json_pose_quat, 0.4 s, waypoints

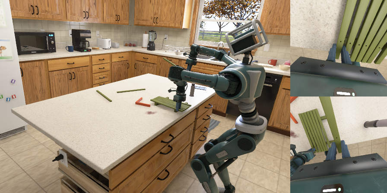R 473 -136 275, 18 0 -98, 0 -100 0, 17. L 398 119 36, 0 0 -100, -6 -100 0, 17. Base. Camera -206 1405 630, 55 -76 -34, -80 -60 6
{"right": {"position": [0.473, -0.136, 0.275], "rotation": [0.002, 0.996, 0.001, 0.089], "gripper": 0.017}, "left": {"position": [0.398, 0.119, 0.036], "rotation": [0.001, 1.000, -0.029, 0.001], "gripper": 0.017}, "base": [0.000, 0.000, 0.000]}

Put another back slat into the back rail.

{"right": {"position": [0.473, -0.136, 0.276], "rotation": [0.002, 0.996, 0.001, 0.090], "gripper": 0.000}, "left": {"rotation": [0.001, 1.000, -0.029, -0.003], "gripper": 0.032}}
